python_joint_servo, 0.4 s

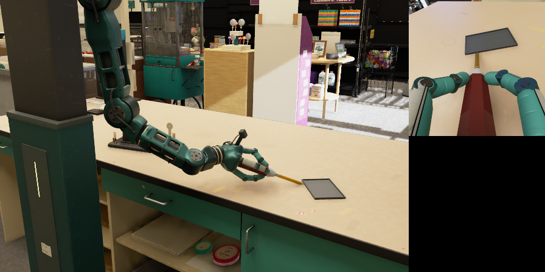R joints 62 1 61 121 -51 6, 391 -368 55, 59 -69 -42, -75 -28 -60, 25, tips 0 -21 152, 18 11 152, -17 10 152. Torso joints 728. Base. Camera -717 -969 543, 76 58 -28, 60 -80 -1
arm.servo_j([1.082, 0.022, 1.070, 2.111, -0.884, 0.109])
arm.gripper.move(0.025)
arm.move_thumb(0.000, -0.021, 0.152)
arm.move_index(0.018, 0.011, 0.152)
arm.move_middle(-0.017, 0.010, 0.152)
torso.move(0.728)
base.move(0.000, 0.000, 0.000)

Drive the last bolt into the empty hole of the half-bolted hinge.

arm.servo_j([1.113, -0.029, 1.182, 1.903, -0.892, 0.145])
arm.gripper.move(0.010)
arm.move_thumb(-0.002, -0.002, 0.143)
arm.move_index(-0.011, 0.007, 0.138)
arm.move_middle(0.017, -0.010, 0.124)
